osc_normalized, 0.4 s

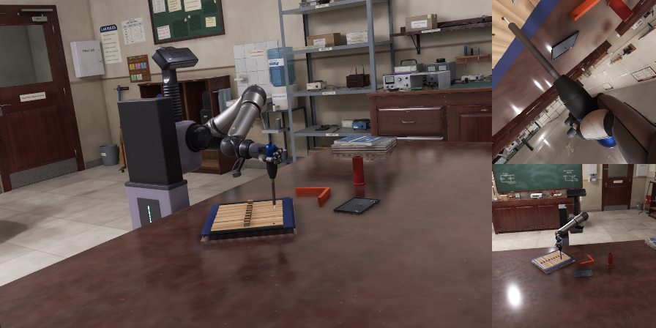R -191 -661 193, -59 -80 -13, 81 -59 -4, 0, tips 12 50 97, 18 40 99, 4 30 99, -9 39 96. Base. Camera -1496 -1586 526, 76 61 -20, 60 -79 -11

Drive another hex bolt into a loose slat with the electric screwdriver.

[0.004, 0.006, 0.008, 0.000, 0.000, 0.000, 1.00, 0.000, 0.000, 0.000, 0.000, 0.000, 0.000, 0.000, 0.000, 0.000, 0.000, 0.000, 0.000, 0.000, 0.000, 0.000]
